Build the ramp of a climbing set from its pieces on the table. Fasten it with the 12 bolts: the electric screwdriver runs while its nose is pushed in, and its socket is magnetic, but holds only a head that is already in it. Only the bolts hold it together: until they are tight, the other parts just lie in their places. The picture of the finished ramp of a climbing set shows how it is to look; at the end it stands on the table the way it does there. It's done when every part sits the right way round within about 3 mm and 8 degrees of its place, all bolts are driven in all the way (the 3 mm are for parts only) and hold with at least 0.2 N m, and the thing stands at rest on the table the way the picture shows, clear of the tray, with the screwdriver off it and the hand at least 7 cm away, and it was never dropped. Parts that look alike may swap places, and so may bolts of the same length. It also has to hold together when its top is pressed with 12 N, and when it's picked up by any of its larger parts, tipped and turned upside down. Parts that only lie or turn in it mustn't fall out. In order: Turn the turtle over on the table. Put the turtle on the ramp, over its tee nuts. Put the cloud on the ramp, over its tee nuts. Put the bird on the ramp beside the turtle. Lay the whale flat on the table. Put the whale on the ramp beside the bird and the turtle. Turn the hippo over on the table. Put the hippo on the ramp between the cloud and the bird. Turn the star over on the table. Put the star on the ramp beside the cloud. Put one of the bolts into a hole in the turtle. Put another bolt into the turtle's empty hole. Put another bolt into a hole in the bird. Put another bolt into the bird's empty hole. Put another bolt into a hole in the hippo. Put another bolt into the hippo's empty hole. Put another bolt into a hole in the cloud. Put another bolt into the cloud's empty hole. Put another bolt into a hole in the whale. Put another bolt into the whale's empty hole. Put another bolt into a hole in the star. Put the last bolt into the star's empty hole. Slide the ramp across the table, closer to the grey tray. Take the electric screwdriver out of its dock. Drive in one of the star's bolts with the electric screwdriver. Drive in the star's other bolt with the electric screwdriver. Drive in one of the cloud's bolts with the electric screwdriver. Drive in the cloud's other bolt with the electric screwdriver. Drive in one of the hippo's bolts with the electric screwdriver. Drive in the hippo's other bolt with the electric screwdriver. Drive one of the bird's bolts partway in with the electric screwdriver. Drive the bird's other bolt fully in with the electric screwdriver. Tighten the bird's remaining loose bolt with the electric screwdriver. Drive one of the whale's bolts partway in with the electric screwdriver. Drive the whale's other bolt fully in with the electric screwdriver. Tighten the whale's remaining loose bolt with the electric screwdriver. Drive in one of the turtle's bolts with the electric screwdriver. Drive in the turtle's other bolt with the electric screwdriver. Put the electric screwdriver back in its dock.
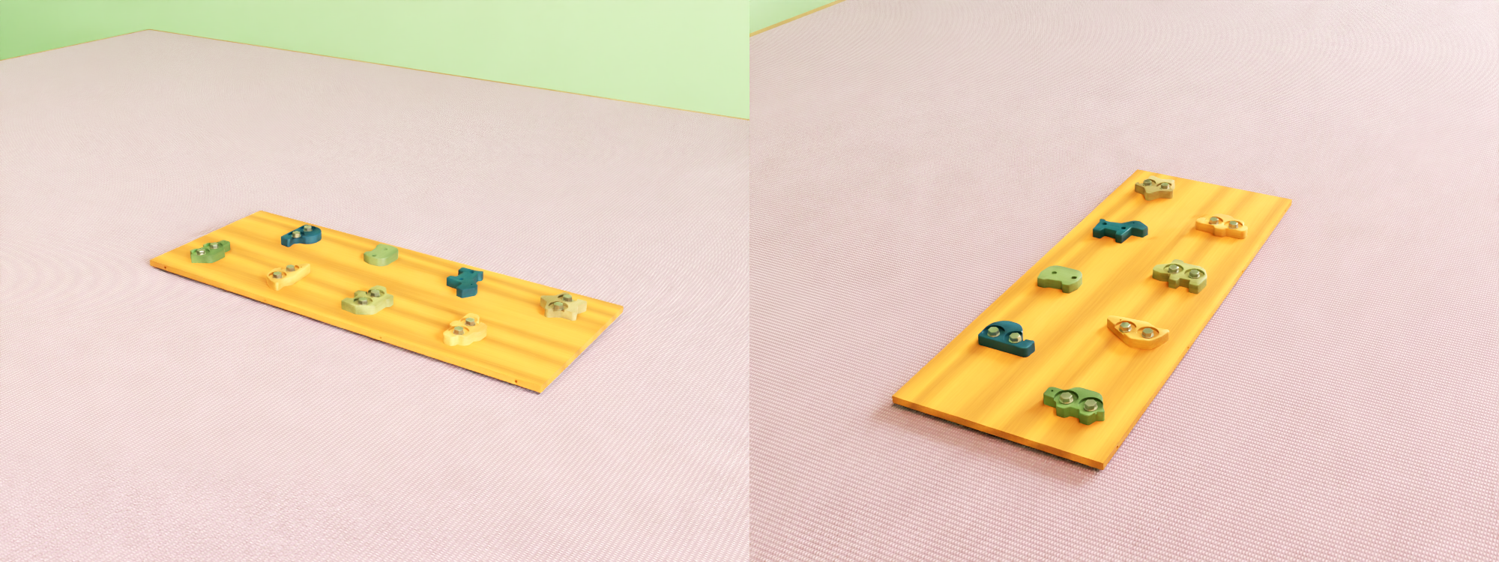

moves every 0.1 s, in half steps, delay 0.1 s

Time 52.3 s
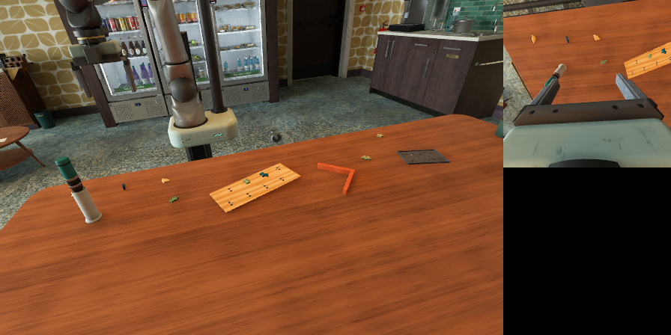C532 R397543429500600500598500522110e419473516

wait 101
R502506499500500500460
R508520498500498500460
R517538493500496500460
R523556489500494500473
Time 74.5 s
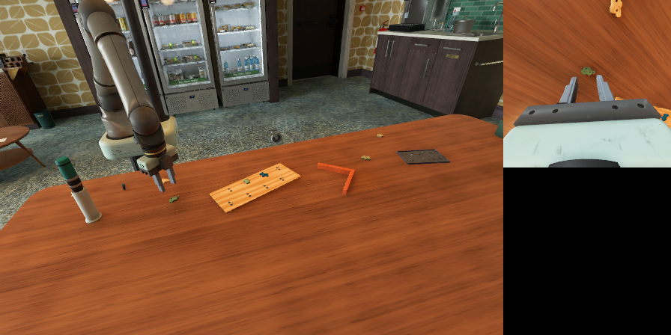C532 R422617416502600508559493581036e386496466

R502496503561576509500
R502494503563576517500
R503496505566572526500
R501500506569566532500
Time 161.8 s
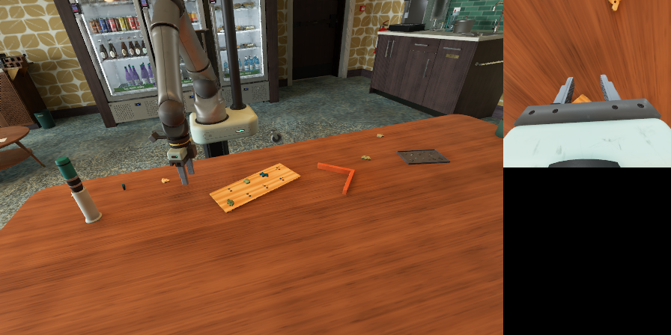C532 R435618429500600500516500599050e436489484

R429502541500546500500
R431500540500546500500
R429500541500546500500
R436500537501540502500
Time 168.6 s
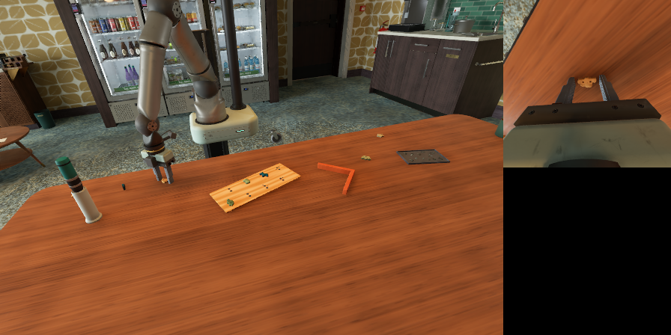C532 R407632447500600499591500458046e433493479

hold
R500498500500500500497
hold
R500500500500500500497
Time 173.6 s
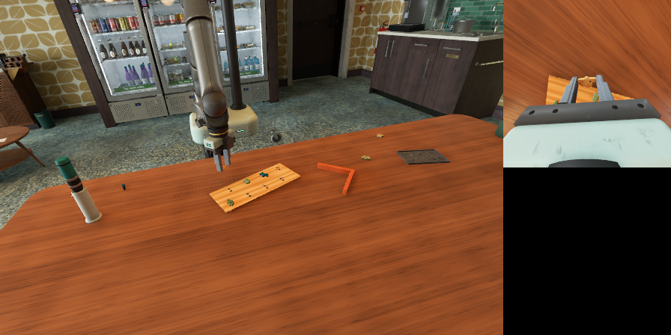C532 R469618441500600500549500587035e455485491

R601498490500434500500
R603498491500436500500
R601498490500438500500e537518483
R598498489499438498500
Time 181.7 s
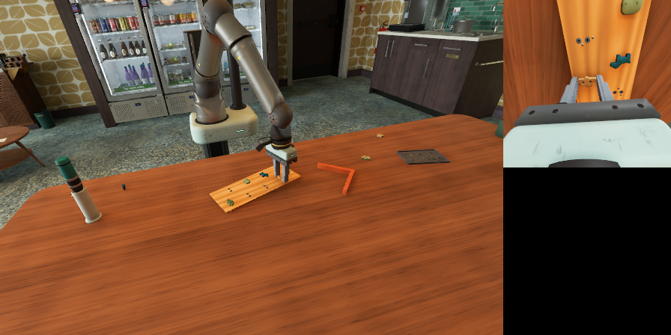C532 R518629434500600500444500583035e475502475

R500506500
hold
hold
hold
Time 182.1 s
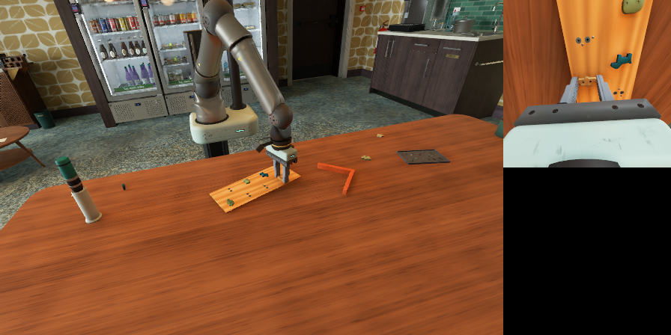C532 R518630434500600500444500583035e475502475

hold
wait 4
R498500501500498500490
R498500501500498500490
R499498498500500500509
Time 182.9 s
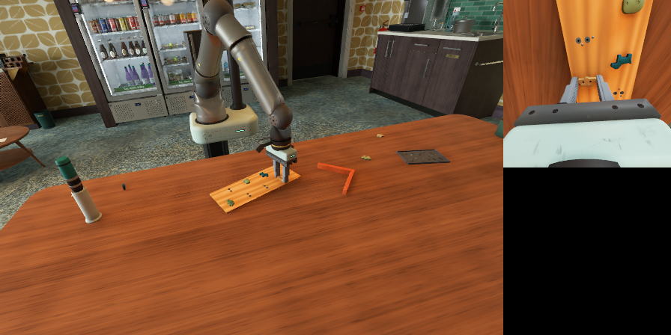C532 R518630434500600500444500583035e475502475

hold
hold
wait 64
R500496500
R500480500
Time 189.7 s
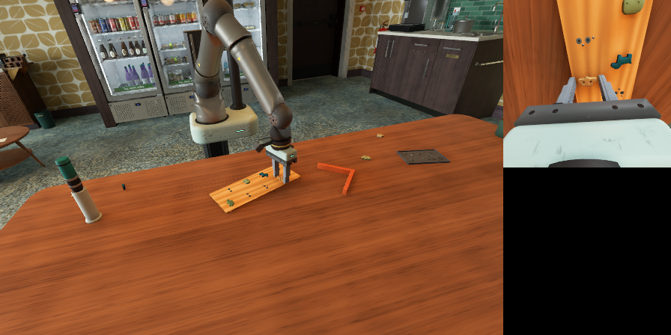C532 R517630434500600500444500583044e475502475

R497462502500502500506
R480452509500504500500
R460454514500508500500
R433468520500514500500
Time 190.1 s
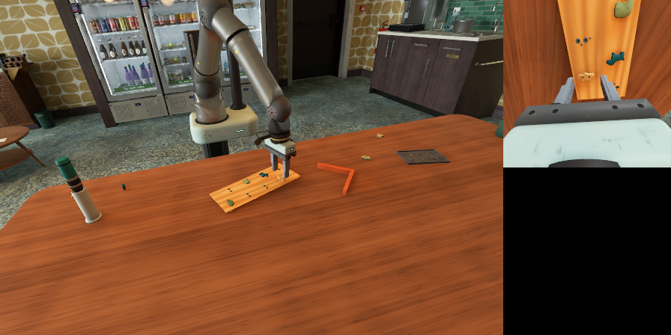C532 R516623435500600500445500584050e472498479

R414486527501518502500
R404494535501520502500
R402498538500522500500
R401500537500524500500
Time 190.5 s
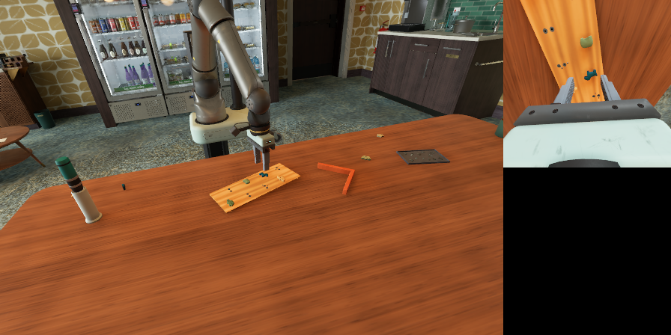C532 R498618441500600500456500590050e462489486

R401502529502526499500
R401500525503530501500
R401500521501532502500
R401500516500532500500
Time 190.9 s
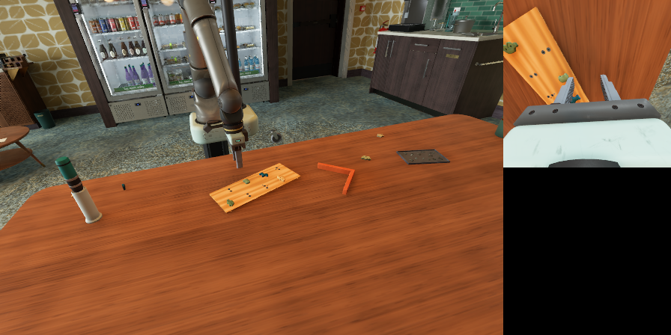C532 R476618448501600501476499597050e453484492

R399500513500534500500
R399498505501536502500
R401498500501538502500e473496509
R399498496500538500500
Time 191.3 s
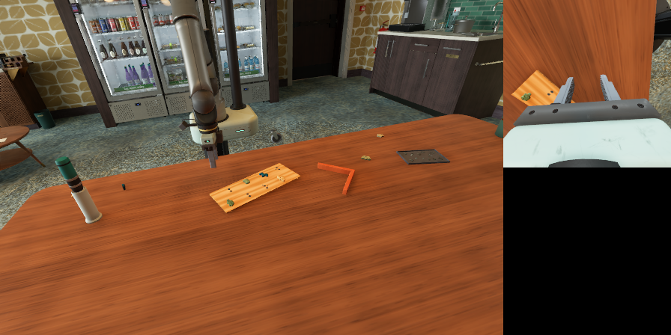C532 R454618450501600501502499600050e444481495

R400498498500538500500
R397500497500536500500
R398502499501536502500
R398504499501536502500
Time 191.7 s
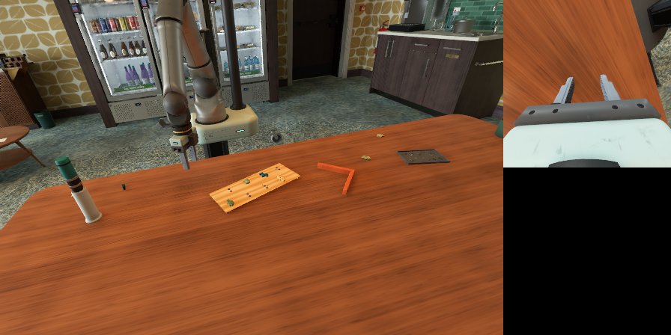C532 R432618450501600500530499595050e436481496

R398504499500536500500
R397502497500534500500
R398500495498532501500
R398502495499532503500
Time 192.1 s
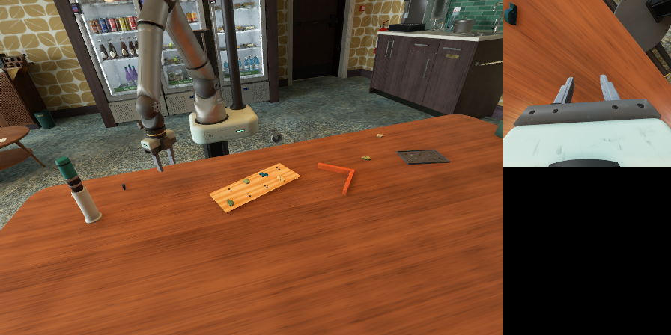C532 R409618449501600500555499584050e427483495

R399500496501532502500
R400498498500530500500
R400498495500526500500
R401498493500524500500
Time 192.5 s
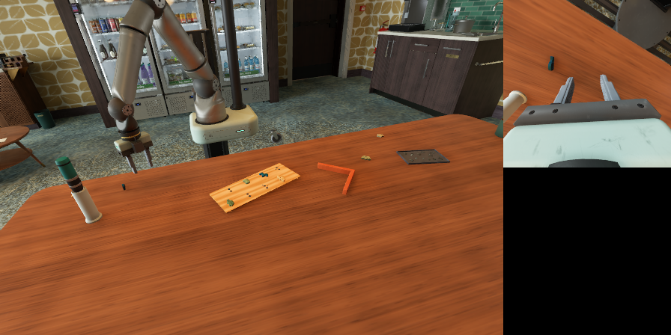C532 R386618449501600500573499568050e418487493

R402498487500522500500
R407498483498520501500
R413500477499518503500
R417500472501516502500
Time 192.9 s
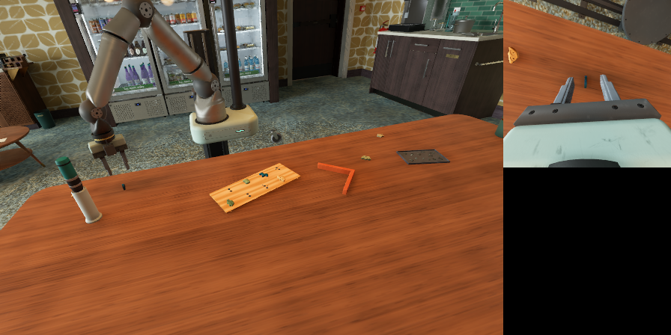C532 R365618446501600500584499554050e408493490

R418502467500514500500
R419502464500512500500
R421502463498510501500
R421502463498510501500
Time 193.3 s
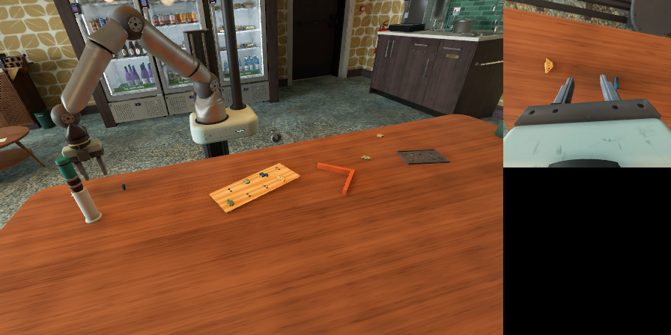C532 R346618439501600500589499545050e399502485

R425500467500510500500
R441500474500508500500e475544480
R459502482498506501500
R481502490
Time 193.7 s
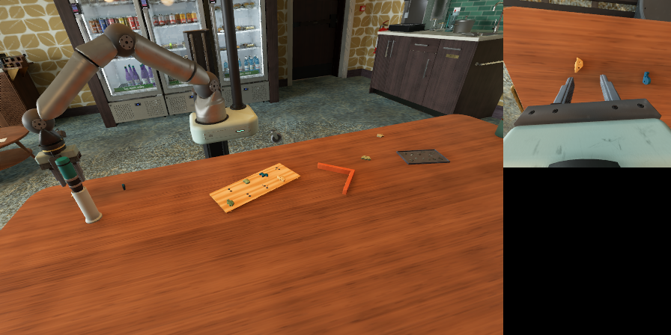C532 R332618432501600500592499539050e391513480

R494500497
hold
R502500499
hold
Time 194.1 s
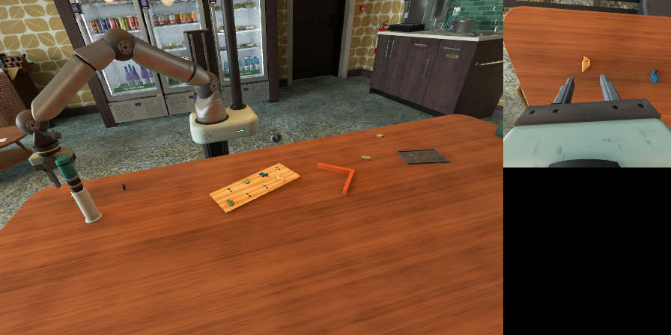C532 R328618431501600499593499537050e390515480

hold
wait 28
R498502501500508500503
R498504501500530500500
R498508504500554500495
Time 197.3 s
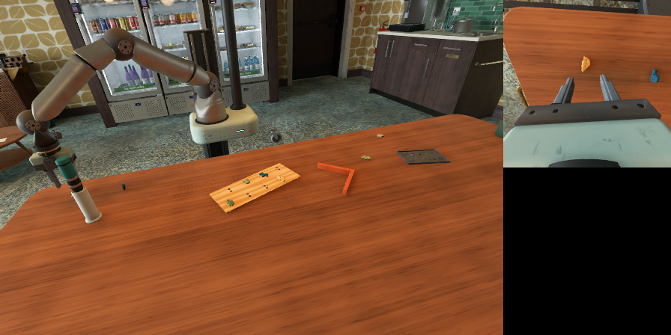C532 R328618431501600499594499535053e390515479

R496510505500570500500
R496512505500578500500
R498514504500582500500
R496514505502582499500
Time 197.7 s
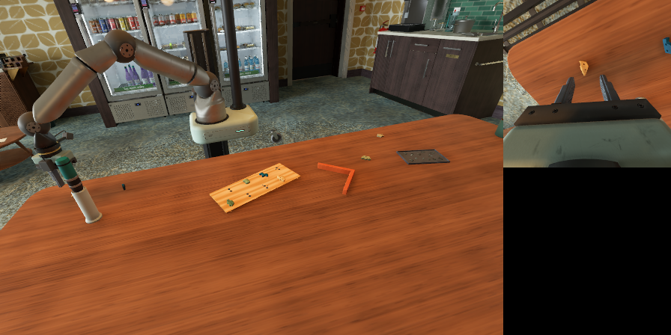C532 R327620431500600499599500486048e392517476

R496512505500582500500
R496512505500582500500
R497514506500582500500
R493514504500580500500
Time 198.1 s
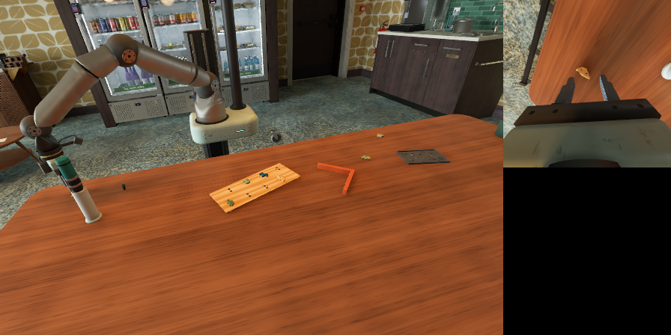C532 R326623433500600499571500430048e394520472

R495512503500580500500
R496518505500572500500
R499528503500546500500
R499532503500522500500
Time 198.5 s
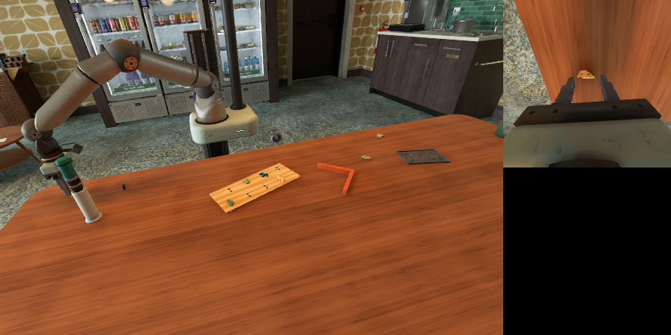C532 R325626434500600500526500403048e396523469

R500522500
R501512502
R500508500
R500506500
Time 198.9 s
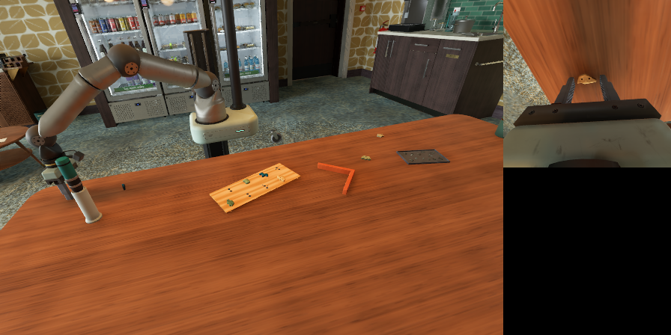C532 R325632434500600500510500401048e395526467

hold
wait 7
R500500500
R500498500500500500497
hold
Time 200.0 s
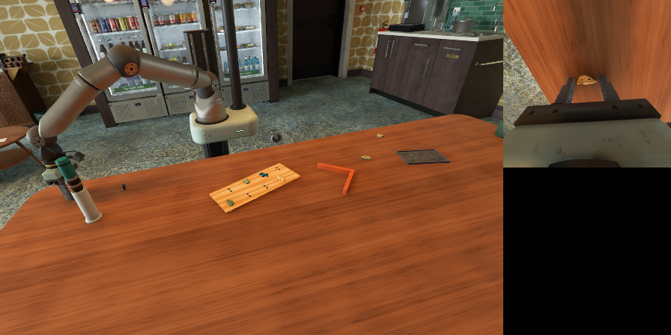C532 R325632434500600500510500401046e395527467

R500500500500500500497
R500500500
R500500500500500500497
hold
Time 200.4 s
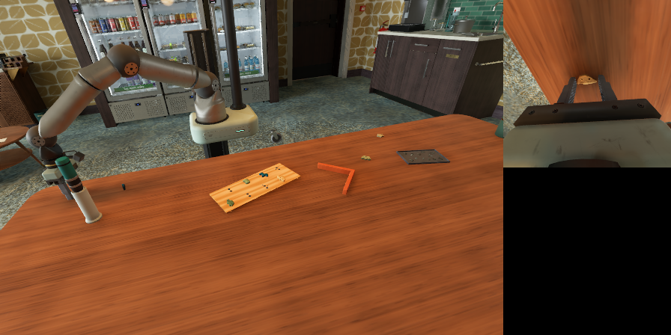C532 R325632434500600499510500401039e395526467

R500500500500500500497
hold
R500500500500500500497
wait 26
R500496500
R500480500
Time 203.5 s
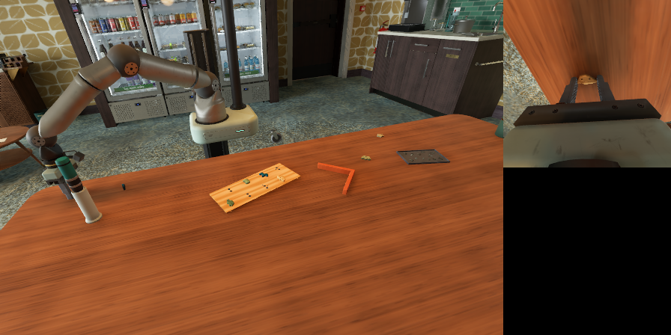C532 R325632434499600499510499401037e395526467

R504460500500498500500
R524440498500488500500e531458505
R548432495500474500500
R575450494500460500500
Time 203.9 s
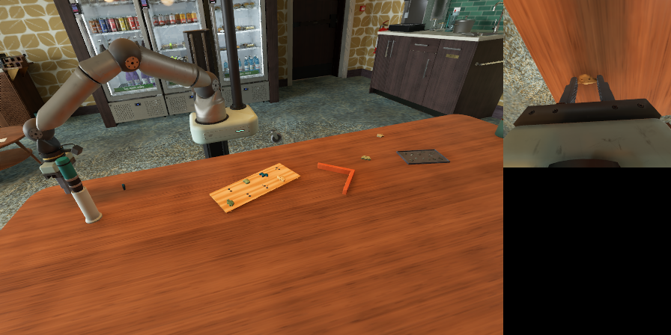C532 R327624434499600499514499401037e399521469

R589472494502448499500
R597482492502444499500
R598484489500442500500
R600484488500442500500
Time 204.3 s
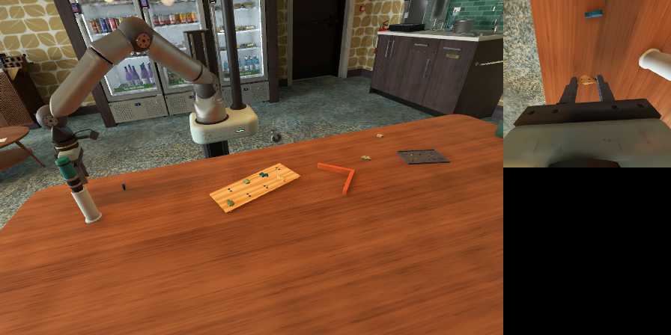C532 R346616432500600499548500413037e410507472

R601486490502442499500
R602488489502440499500
R601492487500438500500
R602496489500438500500
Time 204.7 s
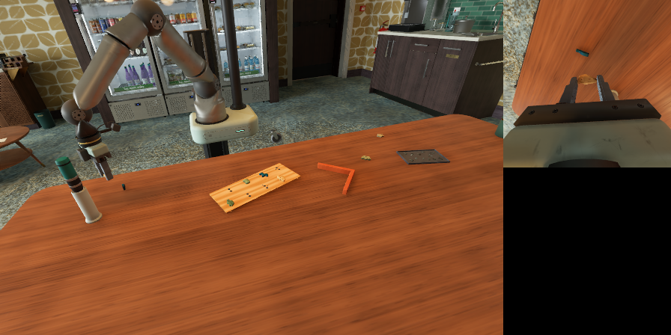C532 R368613430500600499582500443037e421497477

R600498493502438499500
R600498493502438499500
R599498491500436500500
R599498491500436500500
